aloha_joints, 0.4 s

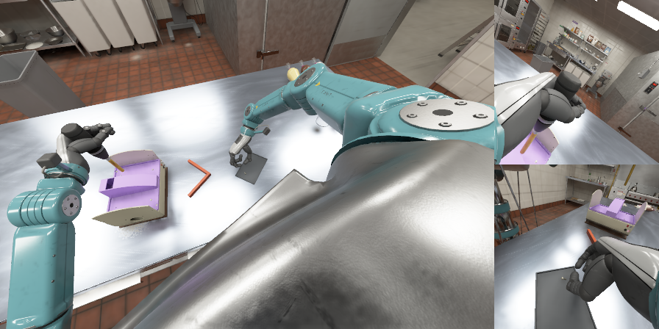R joints 69 41 -119 53 -23 63 93, 382 -276 45, -48 14 -87, 28 96 0, 2, tips 18 34 106, 18 60 108, 6 43 74. L joints 28 17 -31 104 18 -34 89, 577 30 335, 37 -90 -23, -93 -36 -6, 0, tips 15 -44 122, 21 -47 125, 5 -39 121. Torso joints 383. Base. Head -42 59. Camera 95 -45 664, 39 -34 -86, -66 -75 0
[0.494, 0.305, -0.533, 1.816, 0.314, -0.590, 1.559, 0.00, 0.015, -0.044, 0.122, 0.021, -0.047, 0.125, 0.005, -0.039, 0.121, 1.208, 0.711, -2.074, 0.920, -0.393, 1.094, 1.623, 0.02, 0.018, 0.034, 0.106, 0.018, 0.060, 0.108, 0.006, 0.043, 0.074, 0.383, 0.000, 0.000, 0.000, -0.725, 1.027]

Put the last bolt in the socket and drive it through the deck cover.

[0.496, 0.306, -0.533, 1.819, 0.314, -0.597, 1.559, 0.00, 0.028, -0.075, 0.104, 0.017, -0.014, 0.101, 0.005, -0.033, 0.117, 1.172, 0.668, -2.065, 0.839, -0.384, 1.122, 1.604, 0.03, 0.018, 0.034, 0.106, 0.018, 0.059, 0.108, 0.006, 0.043, 0.074, 0.383, 0.000, 0.000, 0.000, -0.725, 1.027]
